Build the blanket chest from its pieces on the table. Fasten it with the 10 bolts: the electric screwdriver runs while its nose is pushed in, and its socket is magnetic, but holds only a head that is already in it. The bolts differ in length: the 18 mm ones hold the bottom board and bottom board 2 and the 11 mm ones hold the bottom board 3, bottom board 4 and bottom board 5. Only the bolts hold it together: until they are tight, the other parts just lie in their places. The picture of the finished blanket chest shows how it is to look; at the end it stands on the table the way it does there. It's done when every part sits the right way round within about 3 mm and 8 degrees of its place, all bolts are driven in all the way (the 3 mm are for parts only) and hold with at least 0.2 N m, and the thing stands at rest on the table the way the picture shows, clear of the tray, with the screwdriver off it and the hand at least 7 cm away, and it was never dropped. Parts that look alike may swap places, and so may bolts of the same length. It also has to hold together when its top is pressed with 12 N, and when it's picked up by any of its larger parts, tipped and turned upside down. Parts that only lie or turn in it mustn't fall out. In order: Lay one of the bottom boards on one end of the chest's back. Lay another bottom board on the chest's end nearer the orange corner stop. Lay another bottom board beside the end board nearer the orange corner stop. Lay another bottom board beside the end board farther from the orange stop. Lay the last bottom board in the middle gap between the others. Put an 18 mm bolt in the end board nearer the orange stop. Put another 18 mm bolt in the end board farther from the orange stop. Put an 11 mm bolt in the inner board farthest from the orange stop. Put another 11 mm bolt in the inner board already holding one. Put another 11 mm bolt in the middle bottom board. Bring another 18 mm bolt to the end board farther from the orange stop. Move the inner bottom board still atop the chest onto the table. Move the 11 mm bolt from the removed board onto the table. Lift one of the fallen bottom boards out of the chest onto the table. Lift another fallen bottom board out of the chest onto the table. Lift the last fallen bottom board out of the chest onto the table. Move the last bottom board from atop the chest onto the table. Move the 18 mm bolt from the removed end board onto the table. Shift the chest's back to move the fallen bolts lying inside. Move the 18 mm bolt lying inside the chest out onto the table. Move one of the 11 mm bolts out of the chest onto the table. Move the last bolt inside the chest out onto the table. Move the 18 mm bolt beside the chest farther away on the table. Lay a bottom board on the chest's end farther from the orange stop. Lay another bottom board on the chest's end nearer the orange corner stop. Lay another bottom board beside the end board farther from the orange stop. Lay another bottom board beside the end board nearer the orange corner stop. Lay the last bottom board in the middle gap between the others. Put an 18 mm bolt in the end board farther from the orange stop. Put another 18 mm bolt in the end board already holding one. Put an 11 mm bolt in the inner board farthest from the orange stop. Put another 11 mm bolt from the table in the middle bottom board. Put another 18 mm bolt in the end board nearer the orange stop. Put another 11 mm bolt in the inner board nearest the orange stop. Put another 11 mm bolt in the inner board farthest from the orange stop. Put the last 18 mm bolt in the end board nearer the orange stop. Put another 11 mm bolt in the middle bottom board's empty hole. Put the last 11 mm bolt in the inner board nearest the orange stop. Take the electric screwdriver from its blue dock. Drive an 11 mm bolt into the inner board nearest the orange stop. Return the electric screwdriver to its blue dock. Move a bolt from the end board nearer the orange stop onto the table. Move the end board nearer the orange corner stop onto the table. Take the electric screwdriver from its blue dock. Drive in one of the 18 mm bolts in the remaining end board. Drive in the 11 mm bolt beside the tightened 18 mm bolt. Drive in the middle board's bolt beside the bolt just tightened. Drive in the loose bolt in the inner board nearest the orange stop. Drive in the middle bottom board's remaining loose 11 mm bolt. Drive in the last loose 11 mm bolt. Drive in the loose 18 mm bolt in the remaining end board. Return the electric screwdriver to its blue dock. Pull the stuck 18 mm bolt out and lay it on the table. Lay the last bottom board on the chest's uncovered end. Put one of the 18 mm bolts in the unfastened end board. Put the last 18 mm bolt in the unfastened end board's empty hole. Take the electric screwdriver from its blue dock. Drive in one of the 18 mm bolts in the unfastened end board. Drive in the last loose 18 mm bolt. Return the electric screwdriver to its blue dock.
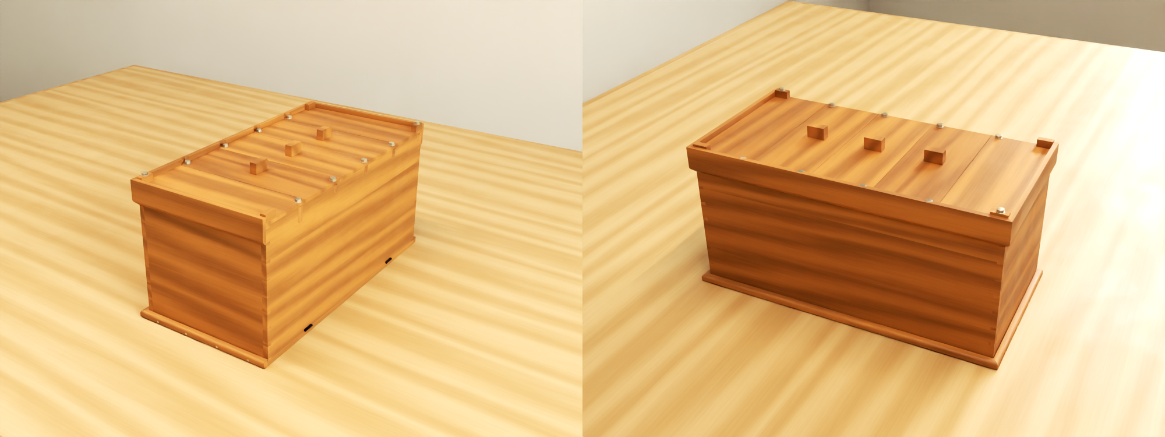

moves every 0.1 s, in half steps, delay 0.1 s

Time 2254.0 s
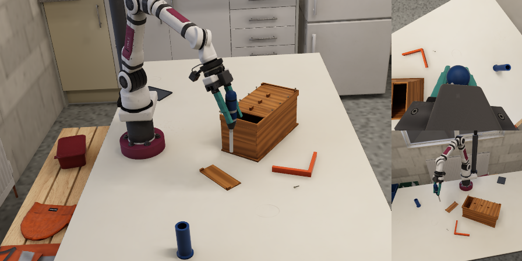C529 R518675572534589469434499425034

R560494601502490500500
R560494605502490500500
R562494605502490500500
R563494599502490500500
R563490597502492500500
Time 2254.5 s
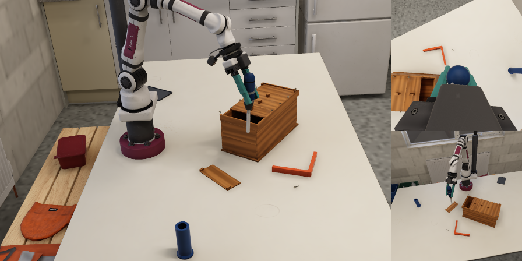C529 R533673597535589472440498420034

R563486595502492498500
R561488597500490498500
R559492597500490498500
R561494599500490498500
R565492599502490496500
